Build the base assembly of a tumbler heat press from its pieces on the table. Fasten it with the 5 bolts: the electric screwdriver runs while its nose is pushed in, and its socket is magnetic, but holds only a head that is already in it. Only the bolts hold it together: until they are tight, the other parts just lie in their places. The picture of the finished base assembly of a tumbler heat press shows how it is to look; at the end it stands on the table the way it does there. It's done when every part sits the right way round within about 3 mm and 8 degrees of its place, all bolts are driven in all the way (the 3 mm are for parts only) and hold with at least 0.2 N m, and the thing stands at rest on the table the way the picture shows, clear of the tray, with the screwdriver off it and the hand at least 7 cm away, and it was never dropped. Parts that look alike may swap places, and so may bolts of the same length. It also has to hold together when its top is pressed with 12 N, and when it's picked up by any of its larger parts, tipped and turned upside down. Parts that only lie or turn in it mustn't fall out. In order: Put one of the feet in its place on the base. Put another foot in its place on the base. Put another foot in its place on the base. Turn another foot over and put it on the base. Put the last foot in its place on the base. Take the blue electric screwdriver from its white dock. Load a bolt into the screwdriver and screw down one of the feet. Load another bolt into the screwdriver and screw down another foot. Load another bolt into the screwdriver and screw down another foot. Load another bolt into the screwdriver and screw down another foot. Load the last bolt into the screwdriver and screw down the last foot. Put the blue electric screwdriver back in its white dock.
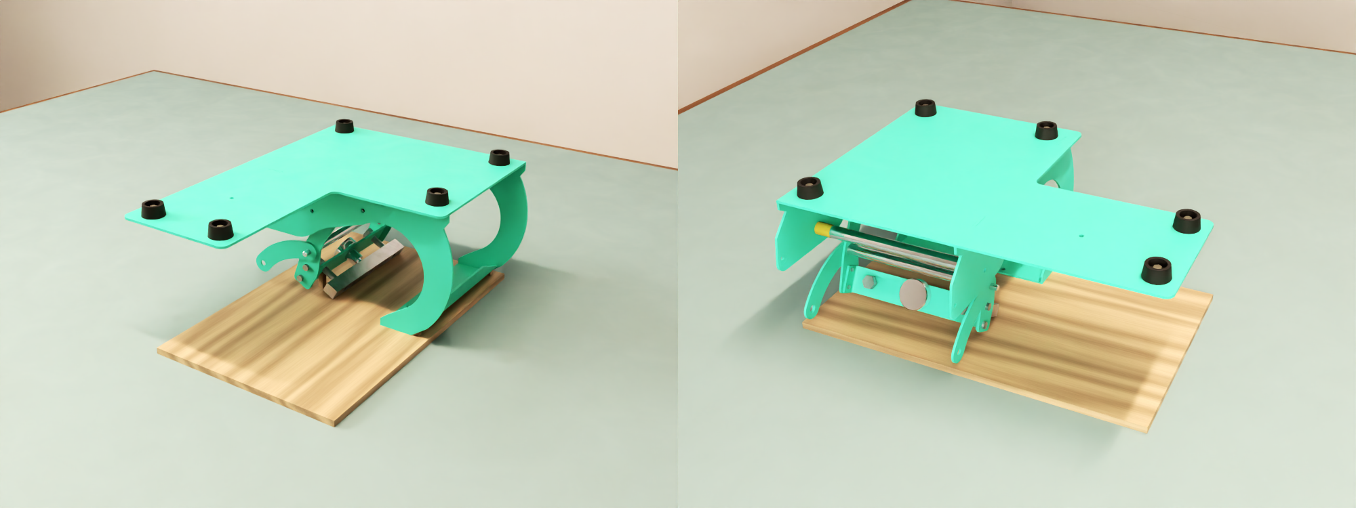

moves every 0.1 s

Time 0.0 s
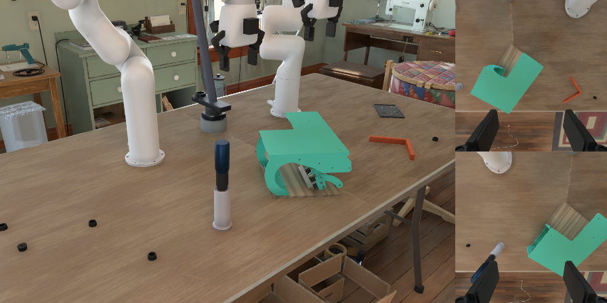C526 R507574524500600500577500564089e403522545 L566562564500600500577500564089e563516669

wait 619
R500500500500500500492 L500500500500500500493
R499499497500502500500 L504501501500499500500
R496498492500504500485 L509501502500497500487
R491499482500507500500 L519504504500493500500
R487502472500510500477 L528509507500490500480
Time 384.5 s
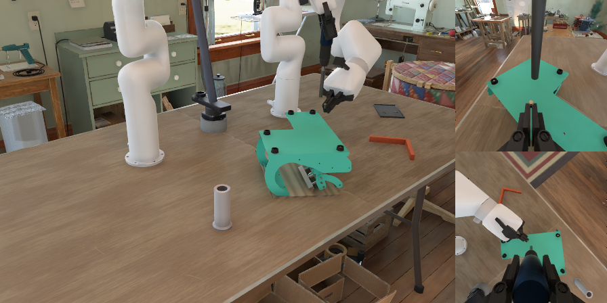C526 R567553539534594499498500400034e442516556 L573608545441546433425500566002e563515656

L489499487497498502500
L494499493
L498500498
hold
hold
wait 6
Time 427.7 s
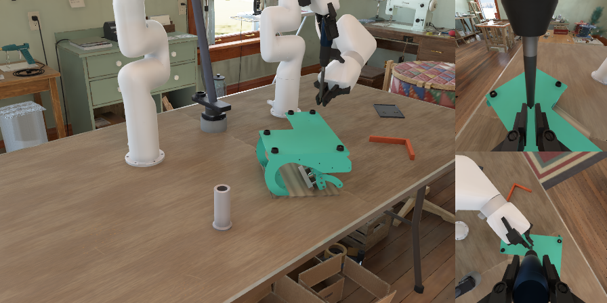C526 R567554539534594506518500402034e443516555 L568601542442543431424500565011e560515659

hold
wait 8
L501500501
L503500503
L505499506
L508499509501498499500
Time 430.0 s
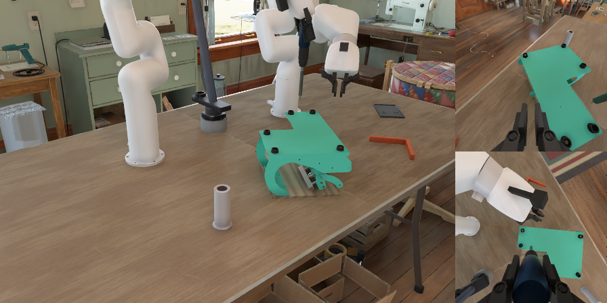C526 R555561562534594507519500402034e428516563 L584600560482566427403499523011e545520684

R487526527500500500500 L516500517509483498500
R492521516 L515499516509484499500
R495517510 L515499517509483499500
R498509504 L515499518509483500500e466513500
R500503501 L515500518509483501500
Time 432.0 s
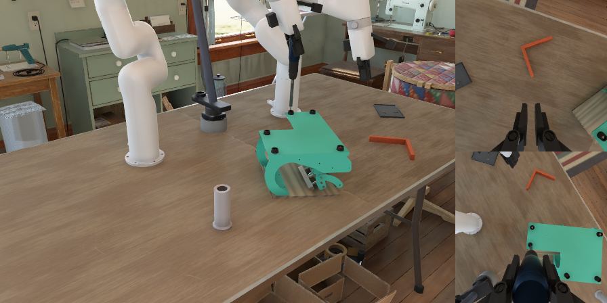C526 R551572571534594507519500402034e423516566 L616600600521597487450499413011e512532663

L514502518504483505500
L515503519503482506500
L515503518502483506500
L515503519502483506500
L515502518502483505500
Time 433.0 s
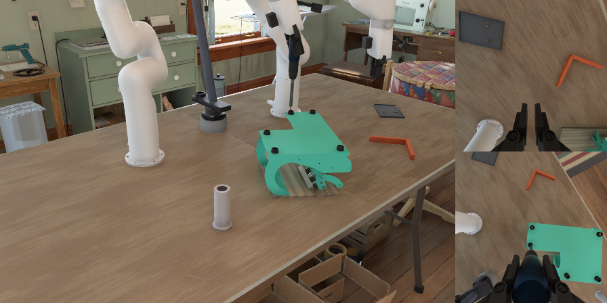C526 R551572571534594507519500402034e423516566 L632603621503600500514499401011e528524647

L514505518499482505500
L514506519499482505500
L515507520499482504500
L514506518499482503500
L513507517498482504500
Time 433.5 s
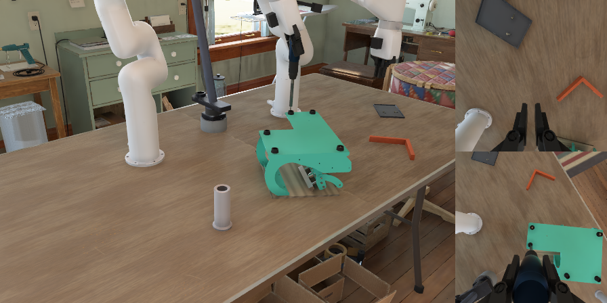C526 R551572571534594507519500402034e423516566 L639607631495600497546500411011e539520646

L513508516498482504500
L514509516498482503500
L514510517498482502500
L514510517497482502500
L514511517497482502500
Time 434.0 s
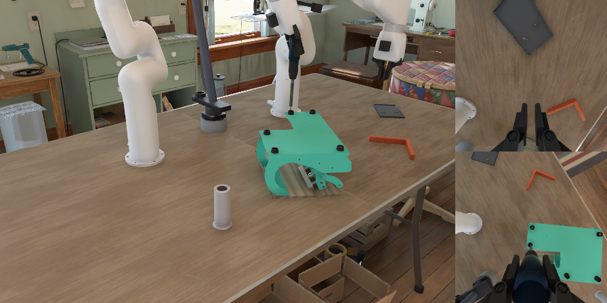C526 R551572571534594507519500402034e423516566 L646611640491599489573499432011e550517649

L514512516498482502500
L513513516498482501500
L512514515498482501500
L512516515498481501500
L512517514497481501500
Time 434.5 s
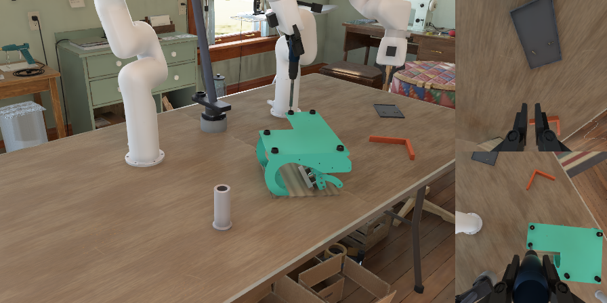C526 R551572571534594507519500402034e423516566 L653619648492598482592500461011e560516654

L511518513497481500500
L510519512498481500500
L510520509499482500500
L508521509499482500500
L505523507498482500500
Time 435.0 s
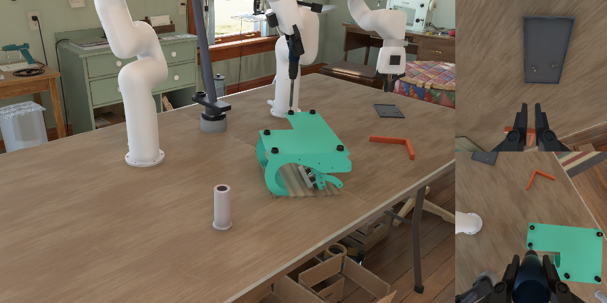C526 R551572571534594507519500402034e423516566 L659629655498597477600500495011e569516660

L504524506498481499500
L504524505499481499500
L504524503500482499500
L503521502500484499500
L501518501499487499500
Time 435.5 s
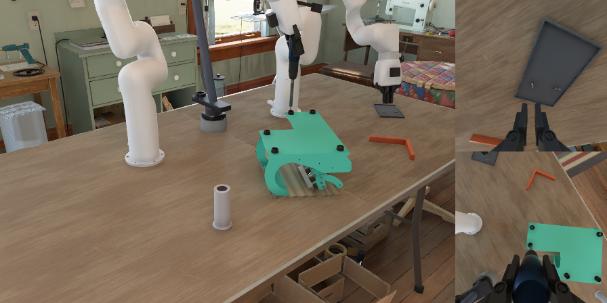C526 R551572571534594507519500402034e423516566 L661642657507597476596500528011e576517665

L502512501499491499500
L501507500500494500500
L500503499
hold
L500500500
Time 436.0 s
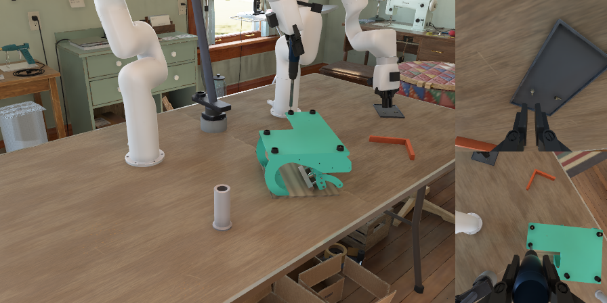C526 R551572571534594507519500402034e423516566 L661646657510597476593500538011e578518666

hold
hold
hold
hold
hold
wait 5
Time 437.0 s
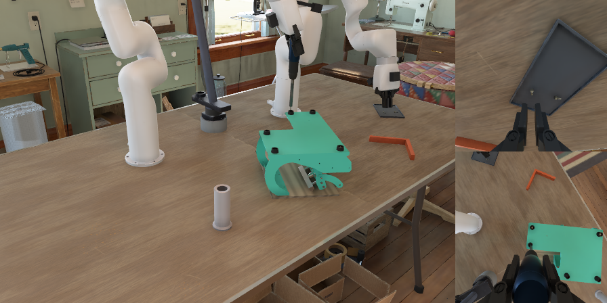C526 R551572571534594507519500402034e423516566 L661645657510597476593500538011e578518666

hold
hold
hold
hold
hold
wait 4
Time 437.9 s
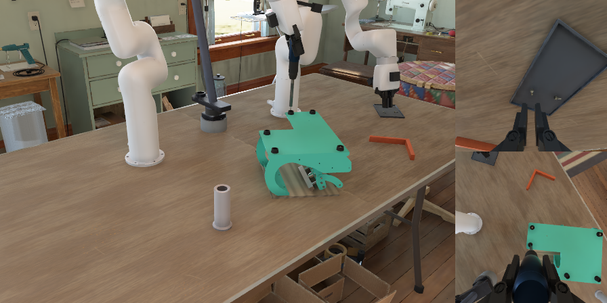C526 R551572571534594507519500402034e423516566 L661645657510597476593500538011e578518666

hold
hold
hold
hold
hold
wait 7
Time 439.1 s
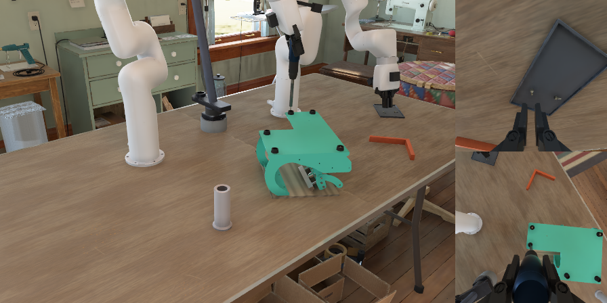C526 R551572571534594507519500402034e423516566 L661645657510597476593500538011e578518666

hold
hold
hold
hold
hold
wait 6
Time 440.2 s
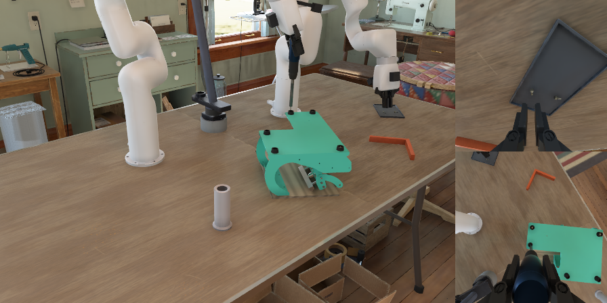C526 R551572571534594507519500402034e423516566 L661645657510597476593500538011e578518666

hold
hold
hold
hold
hold
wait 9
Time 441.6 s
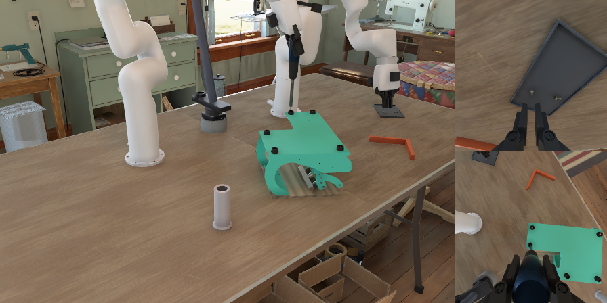C526 R551572571534594507519500402034e423516566 L661645657510597476593500538011e578518666

hold
hold
hold
hold
hold
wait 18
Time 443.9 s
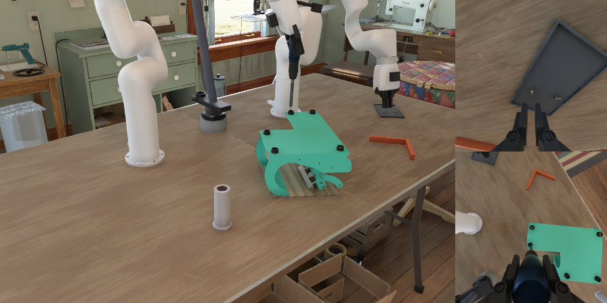C526 R551572571534594507519500402034e423516566 L661645657510597476593500538011e578518666

hold
hold
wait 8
R500500500
R500502501
R501503502
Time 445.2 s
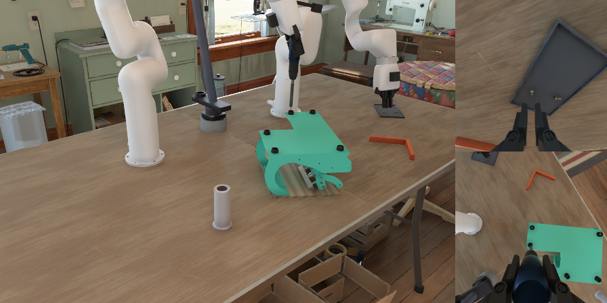C526 R551572571534594507519500402034e423516566 L661645657510597476593500538011e578518666

R501504502
R501504502
R500504501
R500503501
R501501500
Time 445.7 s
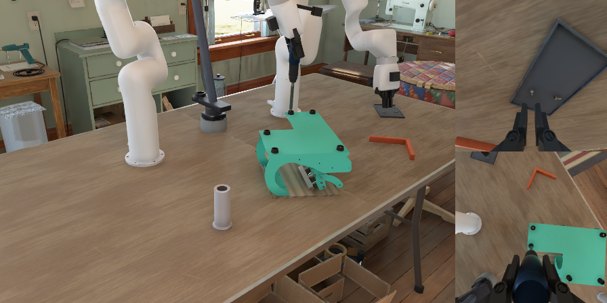C526 R552575572534594507519500402034e424516566 L661645657510597476593500538011e578518666

R500499500
hold
hold
hold
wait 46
R501500500
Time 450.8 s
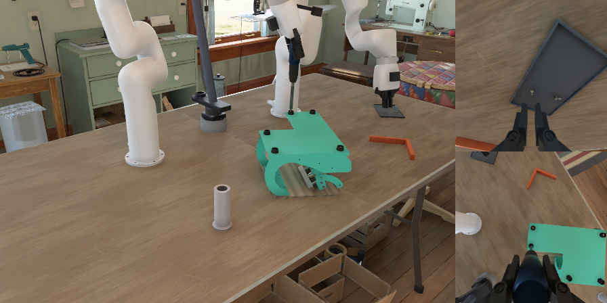C526 R552575572534594507519500402034e424516566 L661645657510597476593500538011e578518666

R501500501
R501501501
R501501501
hold
R501499500
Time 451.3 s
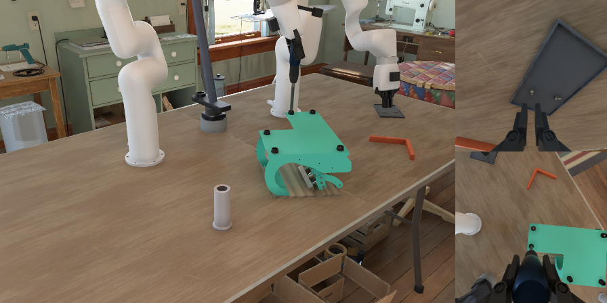C526 R552575572534594507519500402034e425516565 L661645657510597476593500538011e578518666

R500500500
R499501499
R499501499
R500501500
hold
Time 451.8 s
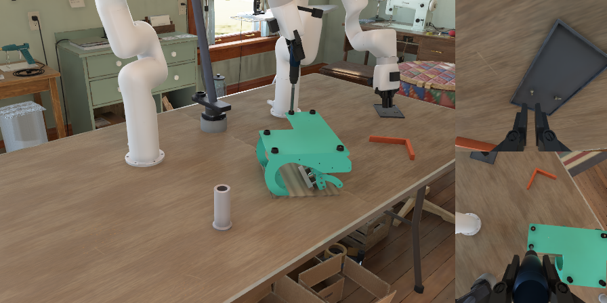C526 R552576572534594507519500402034e425516565 L661645657510597476593500538011e578518666

hold
hold
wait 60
R499499499
hold
R499500499
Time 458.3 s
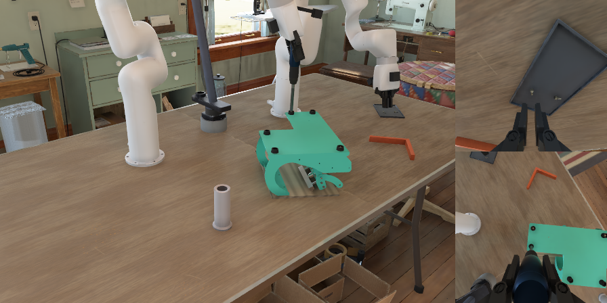C526 R552576572534594507519500402034e424516565 L661645657510597476593500538011e578518666

hold
R499500500
hold
hold
R500500500500500500500
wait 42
R499500500
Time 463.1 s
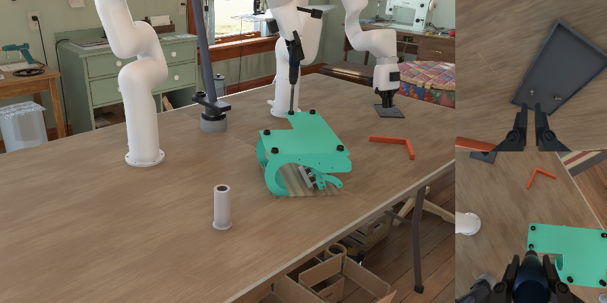C526 R552576572534594507519500402034e424516566 L661645657510597476593500538011e578518666

hold
R498500500
hold
R499500500
hold
R500500500
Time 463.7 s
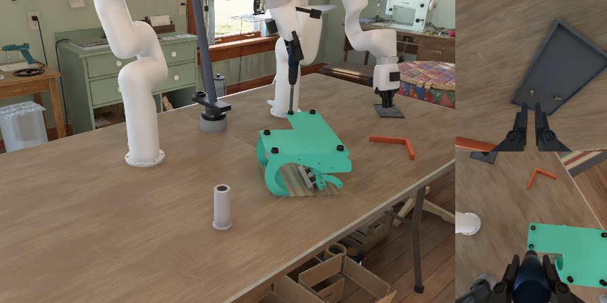C526 R551576572535593507519500402034e423516566 L661645657510597476593500538011e578518666

R501500500
hold
hold
hold
hold
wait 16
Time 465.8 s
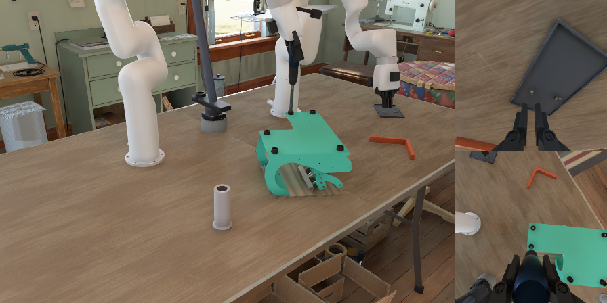C526 R551576572535594507519500402034e424516566 L661645657510597476593500538011e578518666

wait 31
R500501500
R500503500
R500506500
R500508500
R500507500
R500507500
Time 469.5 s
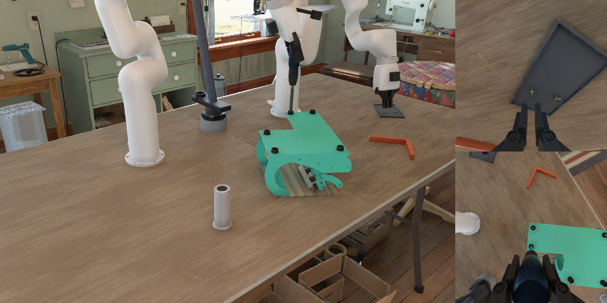C526 R551577572534594507519500402034e424516566 L661645657510597476593500538011e578518666

R499508500
hold
hold
hold
hold
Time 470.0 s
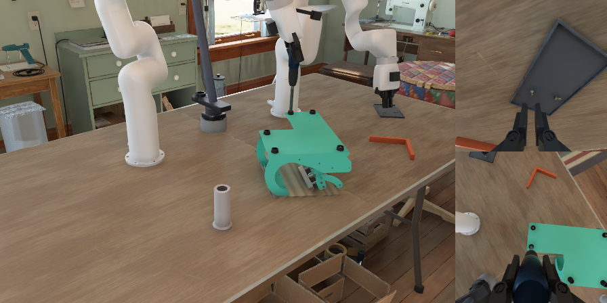C526 R551578572535594507519500402034e424516566 L661645657510597476593500538011e578518666

hold
hold
R500507499
hold
hold
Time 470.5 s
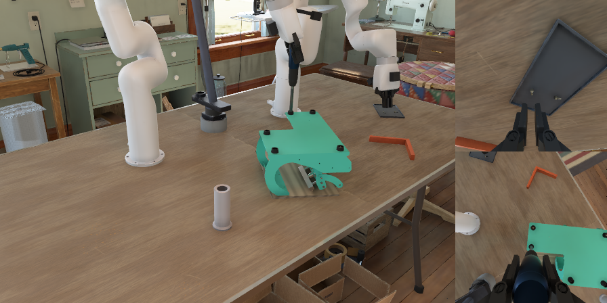C526 R551578572534594507519500402034e424516566 L661645657510597476593500538011e578518666

hold
R499507500
hold
hold
R500507500
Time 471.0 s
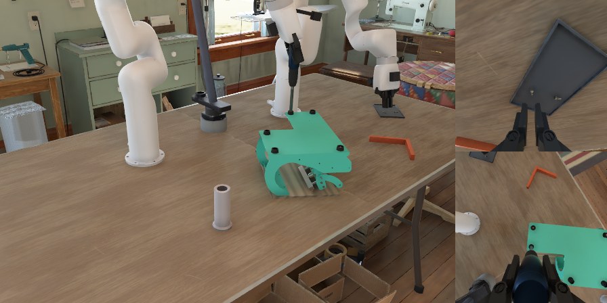C526 R551578572535594507519500402034e424516566 L661645657510597476593500538011e578518666

hold
hold
hold
hold
R499507500
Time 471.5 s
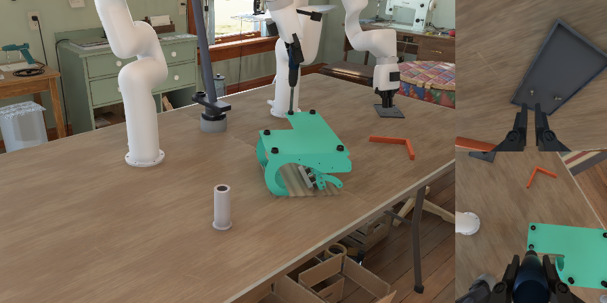C526 R551578572534594507519500402034e424516566 L661645657510597476593500538011e578518666

hold
hold
R500507500
hold
hold
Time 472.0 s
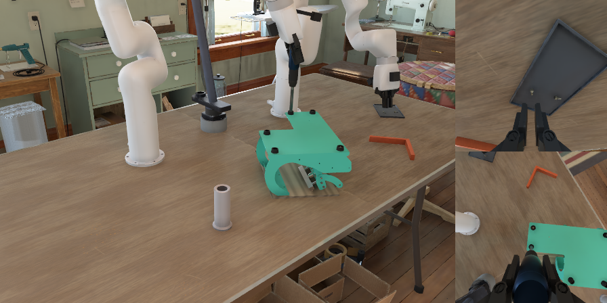C526 R552578572534594507519500402034e424516566 L661645657510597476593500538011e578518666

hold
R499507500
hold
hold
hold
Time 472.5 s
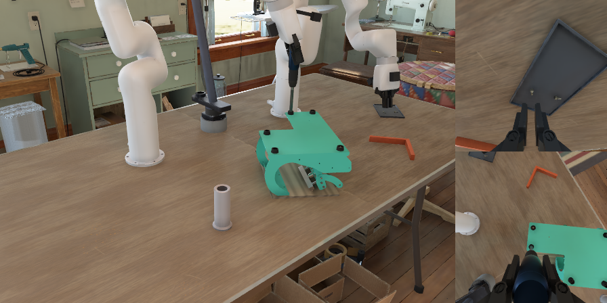C526 R551579572534594507519500402034e424516566 L661645657510597476593500538011e578518666

hold
R500507499
hold
hold
R499507500
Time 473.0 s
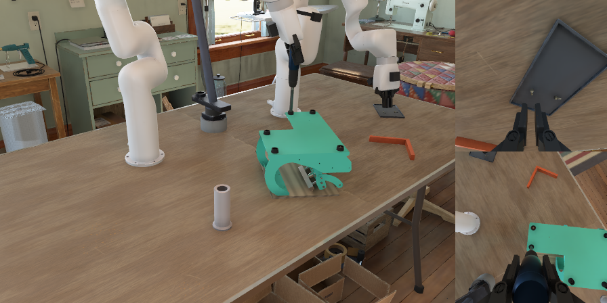C526 R552579572534594507519500402034e424516565 L661645657510597476593500538011e578518666

hold
hold
hold
hold
Re500499495
hold
